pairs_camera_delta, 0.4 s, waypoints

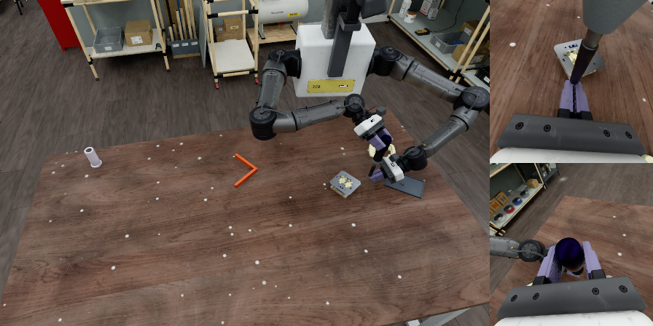R 495 -72 1120, 60 79 -14, -76 50 -42, 37. L 517 59 1270, -86 44 27, -18 -73 66, 2. Base. Camera 1824, -2 -66 -75

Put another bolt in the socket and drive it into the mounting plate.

R: position x=+0 y=+0 z=+0 rotation rx=+0.2 ry=+0.3 rz=-0.2 grip=-10 | L: position x=+4 y=+5 z=+9 rotation rx=-0.2 ry=-3.2 rz=-2.9 grip=-2 | base forward=+0 left=+0 turn_left=+0.0
